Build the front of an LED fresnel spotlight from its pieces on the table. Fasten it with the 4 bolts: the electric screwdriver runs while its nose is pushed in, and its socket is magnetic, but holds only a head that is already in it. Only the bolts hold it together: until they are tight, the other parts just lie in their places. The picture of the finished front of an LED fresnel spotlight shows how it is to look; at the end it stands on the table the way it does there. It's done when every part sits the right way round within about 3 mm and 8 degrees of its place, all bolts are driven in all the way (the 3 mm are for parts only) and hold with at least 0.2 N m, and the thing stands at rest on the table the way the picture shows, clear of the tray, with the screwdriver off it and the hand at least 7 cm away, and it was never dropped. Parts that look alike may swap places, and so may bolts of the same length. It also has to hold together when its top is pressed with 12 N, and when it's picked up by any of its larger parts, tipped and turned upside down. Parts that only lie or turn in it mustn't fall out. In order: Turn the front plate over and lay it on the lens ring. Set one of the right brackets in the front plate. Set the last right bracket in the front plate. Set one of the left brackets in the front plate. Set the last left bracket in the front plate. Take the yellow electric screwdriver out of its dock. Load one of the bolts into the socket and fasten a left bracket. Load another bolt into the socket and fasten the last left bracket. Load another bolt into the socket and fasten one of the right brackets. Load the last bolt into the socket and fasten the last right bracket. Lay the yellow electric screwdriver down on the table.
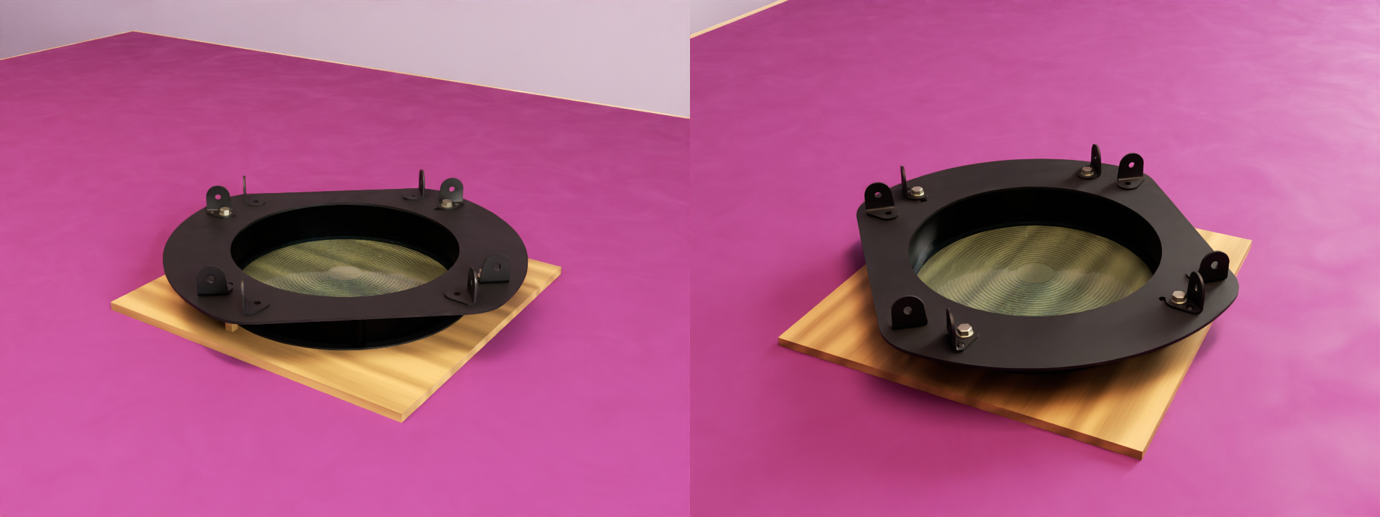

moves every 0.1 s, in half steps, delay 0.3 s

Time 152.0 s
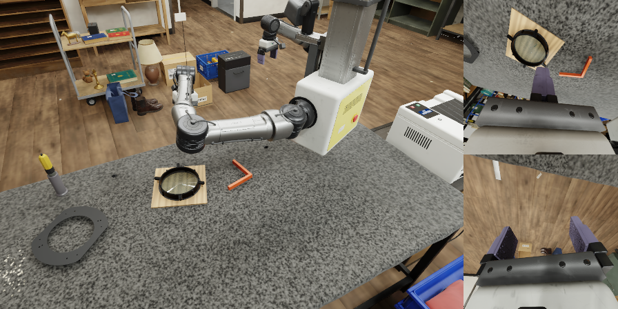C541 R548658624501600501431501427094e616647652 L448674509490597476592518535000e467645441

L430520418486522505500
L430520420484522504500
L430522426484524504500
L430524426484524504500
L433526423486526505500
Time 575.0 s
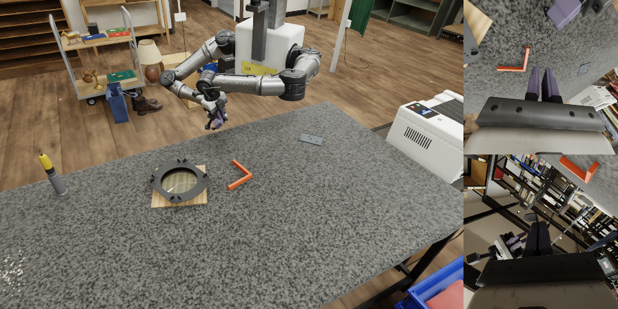C541 R488702536513504401572569512001e415690631 L488678520526596514566472569008e556628496

R591492477490474521500 L524528505489468486500e504498499
R587490478491474520500 L525526503489468486500
R568492482493480515500e526488440 L525524503492468486500
R546496487496486510500 L527526505492466486500
R521500493497492506500 L525526506490468487500
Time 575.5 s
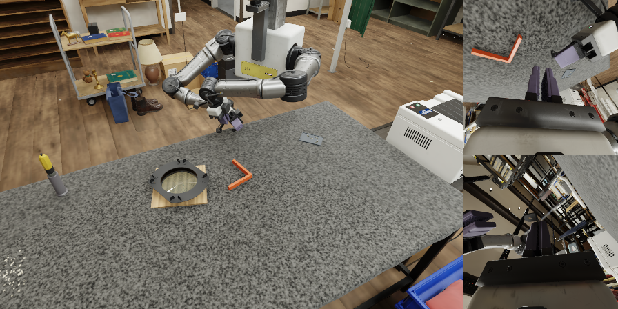C541 R512700530536499407553583519001e422691612 L494684520534593515540472587008e557629496

R507500499 L525526509490468487500
L525526509492468486500
L527526508491468484500
L527526505489468486500e506502497
L525526506490468487500
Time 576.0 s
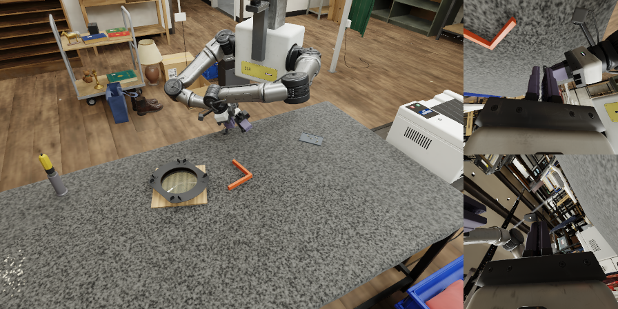C541 R521700528544499410545587521001e426690603 L500691521540590518509477597008e559630495

R500500500 L517518503495478491500
L508508503
L501500501499498499500
hold
hold
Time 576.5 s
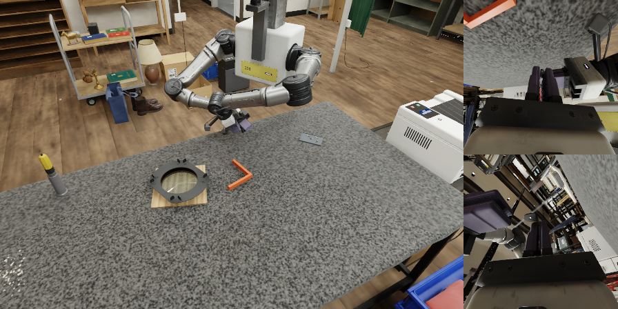C541 R521700528544499410545587521001e426689603 L506697522544587522483484597008e561632494

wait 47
L501502501
L507512504
L513520507501500501500
L515522507
L511520506
